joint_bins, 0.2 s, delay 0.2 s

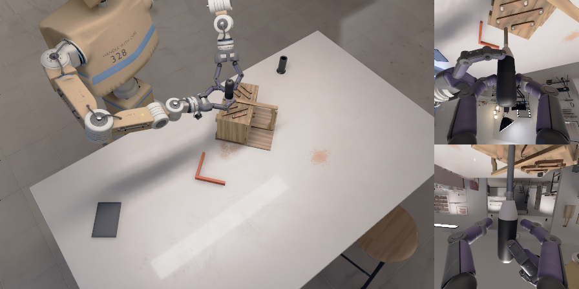R joints 81 26 -98 89 2 -4 -8, 551 40 1065, 49 85 -19, -86 50 1, 50, tips 0 -34 146, 0 33 146. L joints 108 18 -90 78 -61 5 18, 549 49 1099, 40 -47 -79, 74 67 -2, 28, tips 0 22 145, 0 -23 146. Torso joints 508. Base. Camera 996 -780 2135, -28 47 -84, 85 52 0

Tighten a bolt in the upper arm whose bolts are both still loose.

127 126 128 123 129 131 127 103 128 128 128 128 128 128 126 127 127 125 130 128 126 26 128 128 128 128 128 128 128 128 128 128
